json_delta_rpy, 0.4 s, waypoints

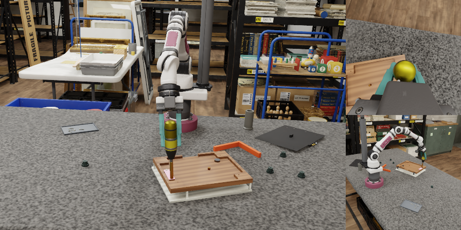R 588 -11 170, 45 9 -89, 9 -99 -5, 36. Camera 1596 27 608, -94 -3 -33, -5 100 4

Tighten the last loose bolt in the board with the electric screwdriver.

{"arm": {"position": {"x": 0.0, "y": 0.0, "z": -1.7}, "grip": 0.01}}
